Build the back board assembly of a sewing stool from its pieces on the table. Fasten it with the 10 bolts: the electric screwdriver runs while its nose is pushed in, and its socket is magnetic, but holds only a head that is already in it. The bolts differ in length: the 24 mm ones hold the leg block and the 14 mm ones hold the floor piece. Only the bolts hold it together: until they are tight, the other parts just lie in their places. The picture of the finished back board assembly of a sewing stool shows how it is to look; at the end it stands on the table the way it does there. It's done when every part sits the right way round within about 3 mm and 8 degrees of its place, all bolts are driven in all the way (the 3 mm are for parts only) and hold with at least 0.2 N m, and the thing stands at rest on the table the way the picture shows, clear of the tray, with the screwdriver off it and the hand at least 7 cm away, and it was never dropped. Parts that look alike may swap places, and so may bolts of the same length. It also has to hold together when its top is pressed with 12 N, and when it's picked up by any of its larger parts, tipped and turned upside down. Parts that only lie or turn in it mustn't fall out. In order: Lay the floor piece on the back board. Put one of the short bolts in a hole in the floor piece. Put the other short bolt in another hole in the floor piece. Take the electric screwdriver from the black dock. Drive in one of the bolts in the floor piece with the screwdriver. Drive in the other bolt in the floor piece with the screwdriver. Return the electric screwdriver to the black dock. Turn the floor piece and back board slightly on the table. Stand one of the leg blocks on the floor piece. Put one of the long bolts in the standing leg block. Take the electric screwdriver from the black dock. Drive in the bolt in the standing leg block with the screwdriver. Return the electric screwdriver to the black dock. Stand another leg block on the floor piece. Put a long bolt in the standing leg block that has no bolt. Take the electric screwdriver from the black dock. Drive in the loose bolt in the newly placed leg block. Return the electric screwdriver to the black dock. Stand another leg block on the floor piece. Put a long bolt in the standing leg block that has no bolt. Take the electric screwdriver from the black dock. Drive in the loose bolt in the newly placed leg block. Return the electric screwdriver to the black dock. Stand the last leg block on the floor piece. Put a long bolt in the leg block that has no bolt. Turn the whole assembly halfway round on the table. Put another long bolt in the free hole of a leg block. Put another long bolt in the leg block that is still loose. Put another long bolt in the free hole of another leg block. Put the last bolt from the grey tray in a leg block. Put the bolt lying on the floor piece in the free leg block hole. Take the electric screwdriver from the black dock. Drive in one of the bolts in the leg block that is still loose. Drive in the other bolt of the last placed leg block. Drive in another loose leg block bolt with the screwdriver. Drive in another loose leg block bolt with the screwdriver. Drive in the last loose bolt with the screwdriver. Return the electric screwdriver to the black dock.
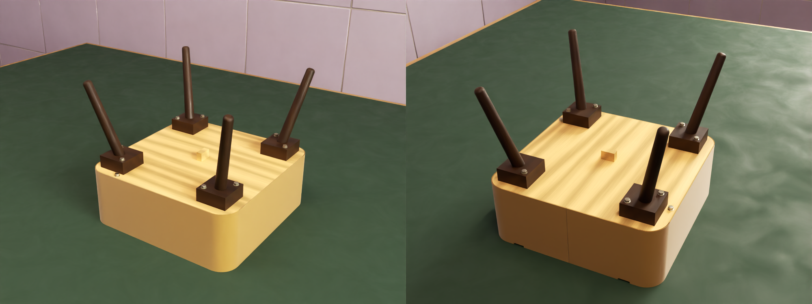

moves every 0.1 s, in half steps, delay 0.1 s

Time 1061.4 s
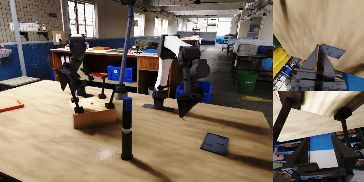C517 R417572478464578449583503444074 L545582430501594465556528578006

L378482514504506530500
L380480519505506532500
L387478523507506532500
L389476529509506531500
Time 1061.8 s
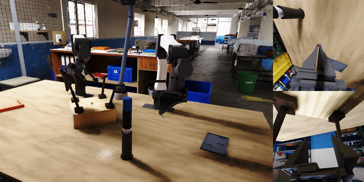C517 R421573477462577448582502443074 L521579432479593469552538577006

R501504496 L389474535511506530500
L387470540513508530500
L387468546517508530500
R497502499 L393466551519508529500
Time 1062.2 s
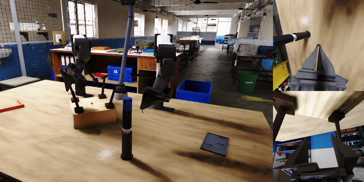C517 R421573477462577448582502443074 L503576437463590476549541577006

L400462552518506527500
L402458554518506527500
L402454560520508527500
L405454568524508525500
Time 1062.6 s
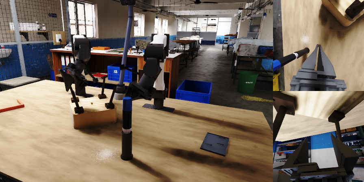C517 R421573477462577448582502443074 L483570447446583491545538581006

L405450572526510525500
L406452569528510524500
L404458557530510523500
L405476538531510523500
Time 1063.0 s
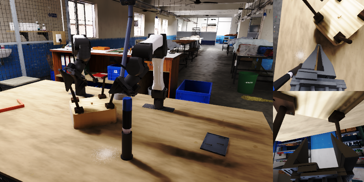C517 R421573477462577448582502443074 L466563459434575509545530584006

L407504518535510521500
L412530504536510519500
L412548497538512516500
L416554496535512515500
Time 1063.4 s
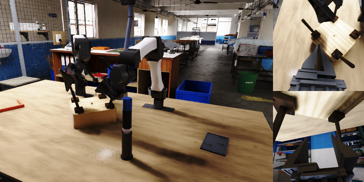C517 R421573477462577448582502443074 L450567461427562529548516586006

L425552497530510513500
L441546502522506509500
L460540506517504505500
L472536510
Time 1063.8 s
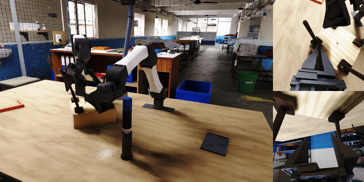C517 R421573477462577448582502443074 L439576462426553541552506586006

L480534509506500500500
L486532509504500499500
L491530510
L493524509
